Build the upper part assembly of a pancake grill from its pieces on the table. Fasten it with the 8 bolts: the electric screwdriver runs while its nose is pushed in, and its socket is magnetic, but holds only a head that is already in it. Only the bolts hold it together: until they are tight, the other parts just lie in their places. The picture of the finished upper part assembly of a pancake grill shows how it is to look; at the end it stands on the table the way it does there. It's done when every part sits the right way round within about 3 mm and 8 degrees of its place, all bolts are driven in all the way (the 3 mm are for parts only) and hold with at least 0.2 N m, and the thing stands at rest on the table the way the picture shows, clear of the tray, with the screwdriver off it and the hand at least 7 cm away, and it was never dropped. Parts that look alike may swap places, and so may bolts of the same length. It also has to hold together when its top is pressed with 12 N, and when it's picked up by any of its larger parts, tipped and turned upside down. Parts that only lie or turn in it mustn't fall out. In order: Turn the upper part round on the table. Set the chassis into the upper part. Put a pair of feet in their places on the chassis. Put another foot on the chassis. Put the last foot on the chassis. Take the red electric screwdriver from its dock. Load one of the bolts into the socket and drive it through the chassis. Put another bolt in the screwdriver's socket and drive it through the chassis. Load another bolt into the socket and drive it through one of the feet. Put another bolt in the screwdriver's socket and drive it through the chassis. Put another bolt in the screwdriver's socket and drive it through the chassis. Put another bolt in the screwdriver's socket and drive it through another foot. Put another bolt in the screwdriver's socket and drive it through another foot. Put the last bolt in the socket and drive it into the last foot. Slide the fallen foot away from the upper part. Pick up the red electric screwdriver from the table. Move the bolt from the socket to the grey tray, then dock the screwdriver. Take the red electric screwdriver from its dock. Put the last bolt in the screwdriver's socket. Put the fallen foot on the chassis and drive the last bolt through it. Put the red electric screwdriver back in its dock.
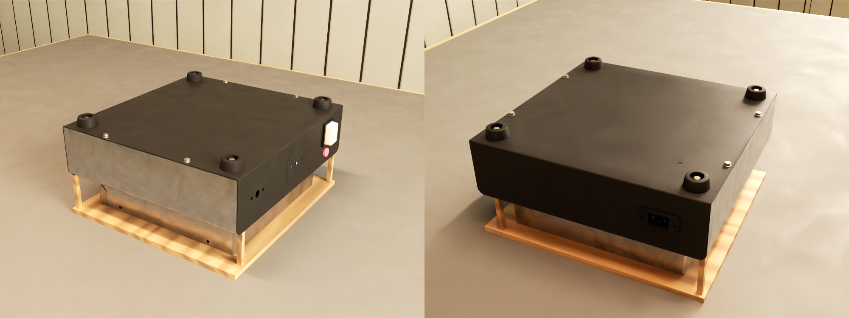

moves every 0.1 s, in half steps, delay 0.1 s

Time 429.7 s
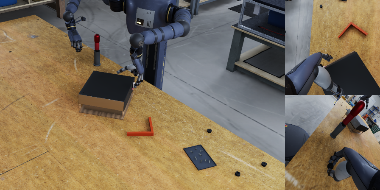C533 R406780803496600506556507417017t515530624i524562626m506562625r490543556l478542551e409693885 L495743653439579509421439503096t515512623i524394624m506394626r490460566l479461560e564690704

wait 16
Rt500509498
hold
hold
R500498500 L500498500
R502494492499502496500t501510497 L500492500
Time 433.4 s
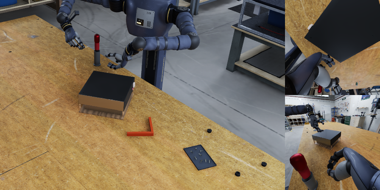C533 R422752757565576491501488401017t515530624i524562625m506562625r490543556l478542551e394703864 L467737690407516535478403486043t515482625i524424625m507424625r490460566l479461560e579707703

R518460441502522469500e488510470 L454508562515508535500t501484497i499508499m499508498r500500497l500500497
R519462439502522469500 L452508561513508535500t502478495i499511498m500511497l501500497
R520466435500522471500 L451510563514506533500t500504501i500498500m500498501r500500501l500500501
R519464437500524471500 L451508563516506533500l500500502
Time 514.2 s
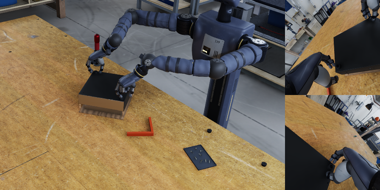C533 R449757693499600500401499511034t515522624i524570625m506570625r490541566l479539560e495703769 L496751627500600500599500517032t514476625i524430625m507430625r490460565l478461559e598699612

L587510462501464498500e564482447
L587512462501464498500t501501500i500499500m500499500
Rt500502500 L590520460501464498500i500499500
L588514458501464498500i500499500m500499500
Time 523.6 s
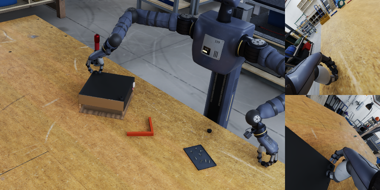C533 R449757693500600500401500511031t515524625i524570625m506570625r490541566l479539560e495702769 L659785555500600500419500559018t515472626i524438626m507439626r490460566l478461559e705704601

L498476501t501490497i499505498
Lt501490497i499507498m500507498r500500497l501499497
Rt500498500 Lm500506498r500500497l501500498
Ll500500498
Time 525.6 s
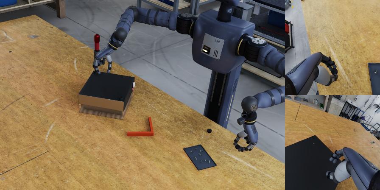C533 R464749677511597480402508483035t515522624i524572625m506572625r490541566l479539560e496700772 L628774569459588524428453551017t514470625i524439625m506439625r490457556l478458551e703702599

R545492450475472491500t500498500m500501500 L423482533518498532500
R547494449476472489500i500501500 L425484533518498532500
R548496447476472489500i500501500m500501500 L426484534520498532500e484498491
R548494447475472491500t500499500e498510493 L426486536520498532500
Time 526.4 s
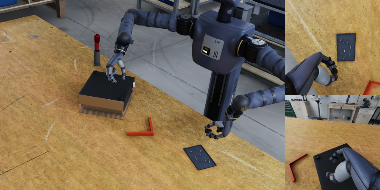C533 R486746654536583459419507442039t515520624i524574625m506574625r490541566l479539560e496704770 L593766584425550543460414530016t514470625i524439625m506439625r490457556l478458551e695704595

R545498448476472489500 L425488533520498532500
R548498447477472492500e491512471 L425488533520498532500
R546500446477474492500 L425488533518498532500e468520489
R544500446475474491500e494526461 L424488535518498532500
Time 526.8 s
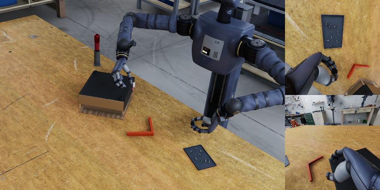C533 R497745643551573455433501426039t515520624i524574625m506574625r490541566l479539560e494707764 L576762591415525547481403516016t514470625i524439625m506439625r490457556l478458551e690708593

R546502446475472491500 L423488537518500532500
R546506446478472490500 L425494539518500532500
R544504444477474492500 L423490539520498532500
R544506444475474491500 L422488537520498532500m500505498
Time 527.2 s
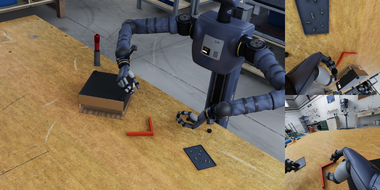C533 R507745631566561456449492414039t515520624i524574625m506574625r490541566l479539560e493714755 L560759599412498548504400503016t514470625i524439625m506439625r490457556l478458551e681714591

R543506450477474492500 L422486537518498532500
R536506458481478493500 L419488538518498532500e443566509
R527504468485484494500 L419488538518498532500
R518502480491490495500 L428488534517498528500
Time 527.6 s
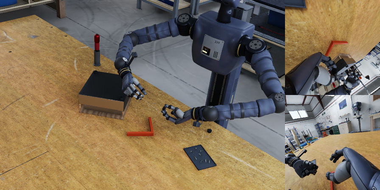C533 R516746621576550460464481409039t515520624i524574625m506574625r490541566l479539560e496728743 L542755607415470544528405489016t514470625i524439625m506439625r490457556l478458551e670727592

R511500491496494499500 L443490528515498523500
L459492520510498517500
R502498499 L473496513505498512500
hold
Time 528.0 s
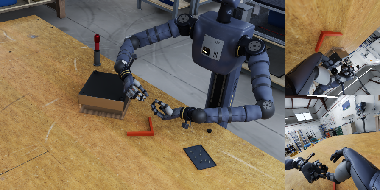C533 R518746619578548461467479408039t515520624i524574625m506574625r490541566l479539560e498732739 L531752612421454540542411481016t514470625i524439625m506439625r490457556l478458551e660741597

L498500501
hold
hold
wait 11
Lt502489497i498506498
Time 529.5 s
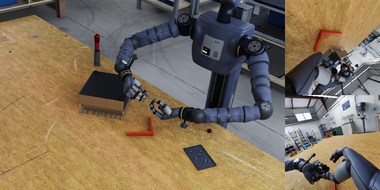C533 R518746619578548461467479408039t515520624i524574625m506574625r490541566l479539560e498732738 L530752612421453539543412481016t514470625i524439625m506439625r490457556l478458551e658742598

hold
hold
R502502501
R509504498 Lt501489497m500504499
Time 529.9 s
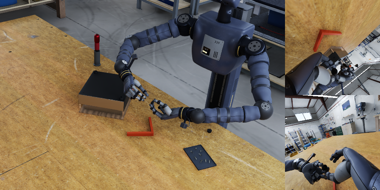C533 R518746619578548461467479408039t515520624i524574625m506574625r490541566l479539560e498732738 L530752612421453539543412481017t515470625i523439625m506439625r490457556l478458551e658742598

R516506494
R524508490
R527510487e501500490 L500500500502500501500t500490497m500505498
R528510487
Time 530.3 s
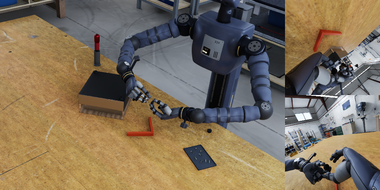C533 R522748617578548461467479408039t515520624i524574625m506574625r490541566l479539560e498733738 L530752612421453539543412481017t515470625i523438625m506439626r490457556l478458551e658742598

R522508487
R517508492 Lt501489497
R512506495
R507504496
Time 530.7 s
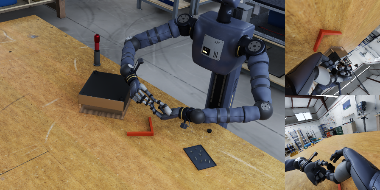C533 R526749615578548461467479408039t515520624i524574625m506574625r490541566l479539560e499733736 L530752612421452539543412480017t514470624i523439625m506439626r490457556l478458551e658743598

R505502497
hold
hold
Rt500504500i500497500m500496500
Rt500512500i500489500m500488500
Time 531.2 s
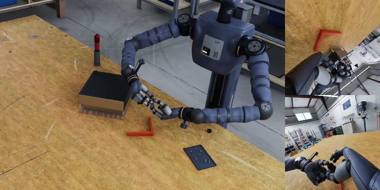C533 R527750614578548461467479408039t515520624i524574625m506574625r490541566l479539560e499733735 L530752612421452539543412480017t514470624i523439625m506439626r490457556l478458551e658743598

Rt500512500i500488500m500488500
Rt500512500i500488500m500488500
Rt501502499i500499499m500498499
Rt501505498i499499499m500498498r500500498l500501498
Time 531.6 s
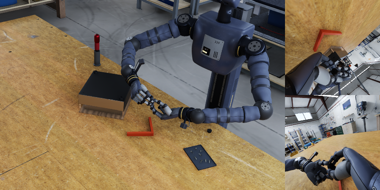C533 R527750614578548461467479408017t515530625i524563626m506563626r490541566l479539560e499733735 L530752612421452539543412480017t514470624i523439625m506439626r490457556l478458551e658743598

Rt501509497i499499499m500497497r500500497l501500497
Rt501508497l501500497
Rt500508498i500496499m500494498r500500497l501500497
Ri500495499r500500497 Lt501490497
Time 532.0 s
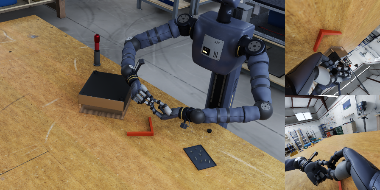C533 R527750614578548461467479408016t515532624i523563625m507563625r490541563l479539557e499733735 L530752612421452539543412480017t514470624i523439625m506439626r490457556l478458551e658743598

Rl500500498
Ri499496499r500500497l500500498
Ri499497499l500500498
Rr500501497l500501498
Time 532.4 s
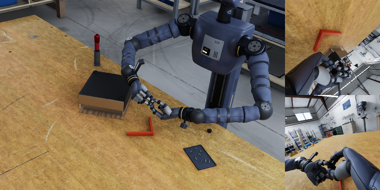C533 R527750614578548461467479408016t515531624i524562625m507562625r490540560l479539554e499733735 L530752612421452539543412480017t514471624i523439625m506439626r490457556l478458551e658743598

hold
Rr500501498l500501499
Rr500501498l500501499
hold
Rr500501499
Rl499501499 Lt501490498
hold
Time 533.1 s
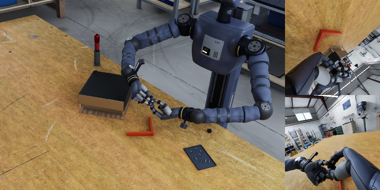C533 R527750614578548461467479408016t515531624i523562625m507562625r490542556l479541551e499733735 L530752612421452539543412480017t514471624i523439625m506439626r490457556l478458551e658743598

hold
Li500506498
hold
Lt501489497
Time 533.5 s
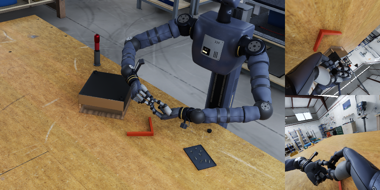C533 R527750614578548461467479408016t515531624i523562625m507563625r490543556l478542550e499733735 L530752612421452539543412480017t514471624i524439625m506439626r490457556l478458551e658743598

hold
hold
Lt501490498
hold
hold
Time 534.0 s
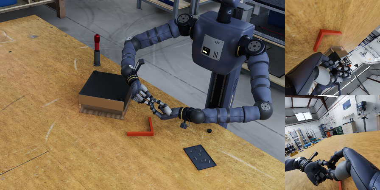C533 R527750614578548461467479408016t515531624i523562625m507563625r490543556l478542550e499733735 L530752612421452539543412480017t514470624i524439625m506439626r490457556l478458551e658743598

hold
Lt502489497
hold
hold
hold
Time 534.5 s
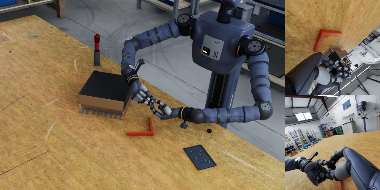C533 R527750614578548461467479408016t515531624i523562625m507563625r490543556l478542550e499733735 L530752612421452539543412480017t514470625i524439625m506439626r490457556l478458551e658743598

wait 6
Lt501492498i499504499m500504498
Rm499495498 Lt500497500i500501500m500501500
Lt500501500i500499500m500499500
Lt500502500i500498500m500498500
Rt500509498 Lt500503500i500497500m500497500
Ri500496499 Lt500504500i500496500m500496500
Lt501509500i500489500m500488500r500502503l500502504
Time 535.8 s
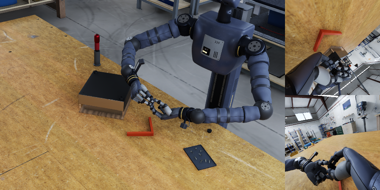C533 R527750614578548461467479408016t515532624i523562625m506563625r490543556l478542550e499733735 L530752612421452539543412480021t514473625i524437625m506437626r490457556l478458551e658743598

Lt501507500m500490500r500503504l500501503
Lr500501505l501502506
Li499498500r500501503l500501503
R500500500 Ll500500503
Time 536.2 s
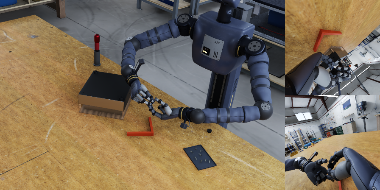C533 R527750614578548461467479408015t514532624i524562625m506563625r490543556l478542550e499733735 L530752612421452539543412480040t515481625i524426625m507426626r490459560l478459554e658743598

Lr500500502l500500502
Lr500500502
Lr500500502
R499500502 Lr500500502l500500501
R495496503t501508498 L505502497r500500502
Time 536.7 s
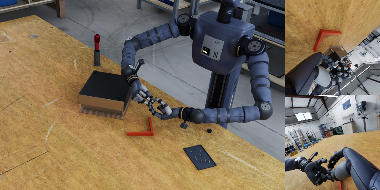C533 R527750614578548461467479408015t514532624i524562625m506563625r490543556l478542550e499733735 L530752612421452539543412480041t515481625i523426625m507425626r490460563l478460558e658743598

R488492507 L512506495r500500502
R472488511501502502500 L522514489l501501501
R458486516504502507500 L530518483498502501500
R440482521508504515500e483458516 L536520483493504502500
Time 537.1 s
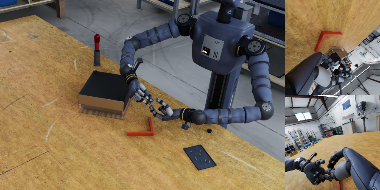C533 R524749616578549461467479408015t515532624i524562625m506562625r490543556l478542550e498733736 L532753611421452539543412480041t515481625i523426625m507425626r490460566l478460559e660744598

R427482525513504520500 L537520485489508503500
R416486527516506525500 L535518487483512508500
R412492528519506528500m500495499 L532514490476514510500
R407496530521508531500 L529512493472516511500
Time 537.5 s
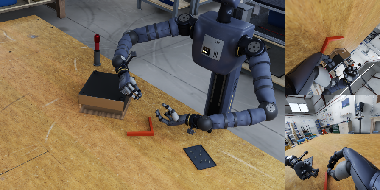C533 R509746621569563463467482407015t515532624i524562625m506562625r490543556l478542550e495723740 L540758608425453547545412485041t515481625i523426625m507425626r490460566l479461559e665745600

R407498530521508531500e490452506 L528508495470520510500
R407502530521508531500m500495498 L528508497470520510500
R407502528523506531500 L526506497470520512500
R407504528523506531500 L526508497470520512500
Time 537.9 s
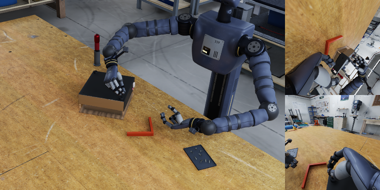C533 R488746627551581470465488407015t515532624i524562625m506562626r490543556l478542550e493714741 L547760608436460566551414497041t515481625i523426625m507425626r490460566l479461559e667745600

R408502526521508531500 L526506497470520512500
R410506527520508532500 L526506497470520512500
R412506528520506532500e498472483 L526504497470520512500
R412508526521506531500 L525504499468518512500
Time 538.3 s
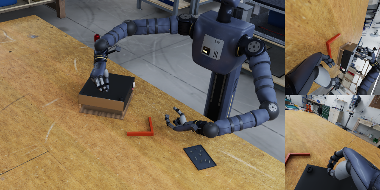C533 R467748634530594482462495408015t515532624i524562625m506562626r490543556l478542550e492708738 L553762608451472582559420508041t515481625i523426625m507425626r490460566l479461559e667744599

R412506526521508531500 L525504499470518512500
R419504521517508528500 L525506499470520512500
R431502518515506523500 L525508501470520512500
R453502512510502515500 L525506501470520510500
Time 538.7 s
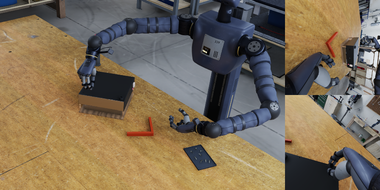C533 R447749640508600495457499410015t515532624i524562625m506562626r490543556l478542550e492704733 L559764608465488593568428517041t515481625i523426625m507425626r490460566l479461559e667742598

R473502509506502510500 L525506501470520510500
R488502505502502507500 L527504501468520512500
L526504503468520512500
R500500500 L527504501470520512500
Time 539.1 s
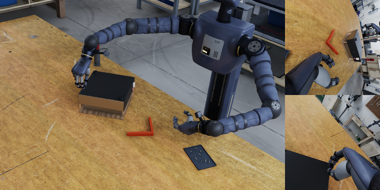C533 R440750642500600500456500410015t515532624i524562625m506562626r490543556l478542550e493703730 L565766608479508597576439521041t515481625i523426625m507425626r490460566l479461559e668740597

L527506501470520512500
L527506501470518512500e517484492
Re501494498 L526506503470518512500
L528504504470520510500e518486497
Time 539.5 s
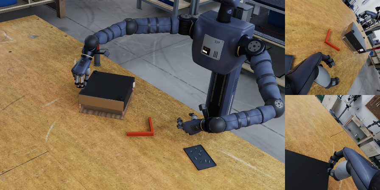C533 R440750642499600500456500410015t515532624i524562625m506562626r490543556l478542550e493704730 L571768608491529595584451523041t515481625i523426625m507425626r490460566l479461559e671737596

Re500496500 L528506504470520510500
L528508504470520510500e521496498
Re500492500 L527502501470520512500
L528506504470520512500e523494498
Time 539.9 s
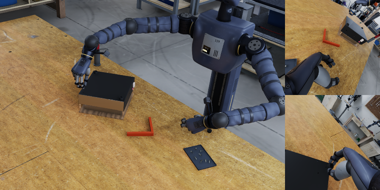C533 R440749642499600500456500410015t515532624i524562625m506562626r490543556l478542550e493703730 L578770609501550587591463520041t515481625i523426625m507425626r490460566l479461559e675734596

Re500494500 L527502501470520512500
L528508505470520512500e527494499
Re500492500 L528504504470518512500
L529510506470518510500e530492504
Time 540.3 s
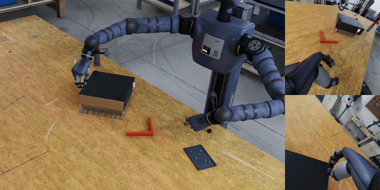C533 R440749642499600500456500410015t515532624i524562625m506562626r490543556l478542550e493703730 L584772609508568572596476513041t515481625i523426625m507425626r490460566l479461559e681731596

R500496500500500500500e500494500 L528504504470520512500
L529508508470520512500
L528502505470520512500
L529506506470520510500
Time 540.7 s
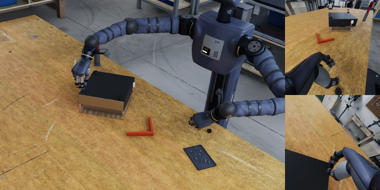C533 R440750642500600500456500410015t515532624i524562625m506562626r490543556l478542550e493703730 L590774609510584554599486503041t515481625i523426625m507425626r490460566l479461559e687729597

L529506506470518510500
L529508506470518512500
Ri499496499 L529508506470520512500
L529508506470520512500
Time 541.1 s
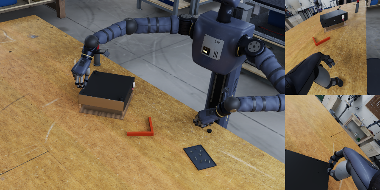C533 R440750642500600501456500410015t515532624i524562625m506562626r490543556l478542550e493703730 L596776609508594532599494491041t515481625i523426625m507425626r490460566l479461559e695725599

Rt500509497 L529508506470520510500
L528508505473518509500
L524508504477514508500
L517506505484510506500
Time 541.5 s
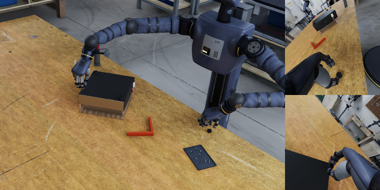C533 R440750642500600501456500410015t515532624i524562625m506562626r490543556l478542550e493703730 L602778610504600509597499477041t515481625i523426625m507425626r490460566l479461559e702721602

L510504503490506506500
Rt500508498 L504502501
hold
hold
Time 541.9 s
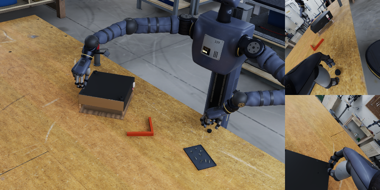C533 R440750642500600501456500410015t515532624i524562625m506562626r490543556l478542550e493703730 L605779610500600500596500473041t515481625i523426625m507425626r490460566l479461559e705718604

hold
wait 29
R500502500
R500508500
R501514498
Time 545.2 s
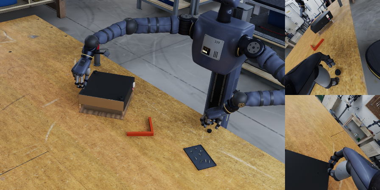C533 R440750642500600501456500410015t514532624i524561625m506562625r490543556l478542550e493703730 L605779610500600501596500473041t515481625i523426625m507425626r490460566l479461559e705718604

R501518498
R501522496t501508498
R501522496
R501518496
